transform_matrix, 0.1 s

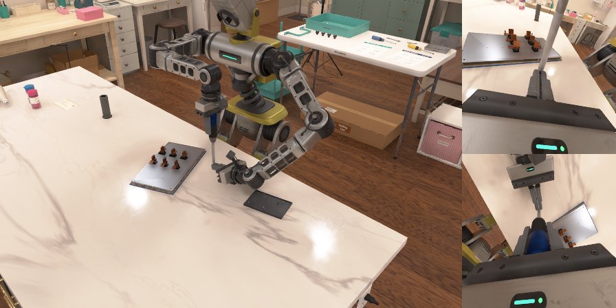R 359 139 975, 1 1 -100, 100 -5 0, 31. L 361 152 816, -9 -96 -26, -100 9 1, 2. Base. Camera 1246 1035 1683, -62 -56 -54, -67 74 0
right matrix: 0.053 0.999 0.006 0.359 0.998 -0.053 0.015 0.139 0.015 0.005 -1.000 0.975; gripper: 0.031
left matrix: -0.017 -0.996 -0.087 0.361 -0.257 0.088 -0.962 0.152 0.966 0.005 -0.257 0.816; gripper: 0.002
base: 0.000 0.000 0.000

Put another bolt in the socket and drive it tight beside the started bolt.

right matrix: 0.054 0.999 0.000 0.359 0.998 -0.054 0.021 0.140 0.021 -0.002 -1.000 0.975; gripper: 0.000
left matrix: -0.018 -0.996 -0.086 0.362 -0.255 0.088 -0.963 0.151 0.967 0.005 -0.256 0.817; gripper: 0.000
